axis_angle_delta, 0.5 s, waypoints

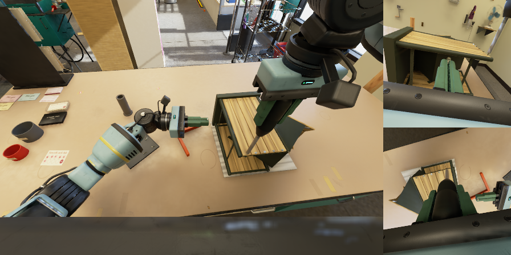R 385 -166 338, 1 1 -100, -11 99 0, 36. L 514 -49 173, -1 -100 0, -100 1 0, 2. Base. Head 0 52. Camera 176 0 573, 62 0 -79, 0 -100 0

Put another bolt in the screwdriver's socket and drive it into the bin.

right position: -0.1 0.0 -0.8; rotation: -0.06 1.00 -0.02 0.2; gripper: 2.6
left position: 0.0 0.0 0.0; gripper: 0.0
base: 0.0 0.0 0.0
